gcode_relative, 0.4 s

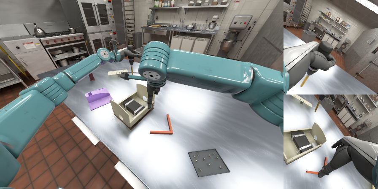R 496 58 246, -4 0 -100, 99 -10 -4, 66, tips 15 -8 124, 15 103 125, 6 44 74. L 764 198 334, 30 -92 -25, -95 -30 -4, 0, tips 15 -43 122, 21 -48 125, 5 -43 123. Base. Head 16 41. Camera 182 23 534, 73 20 -65, 27 -96 0

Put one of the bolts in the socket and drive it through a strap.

T1 G91 G1 X0.0 Y0.0 Z0.0 A0.0 B0.0 C0.0 S69.4
T1 M100 (thumb) -0.1 -2.9 -0.7
T1 M100 (index) 0.0 1.3 -0.5
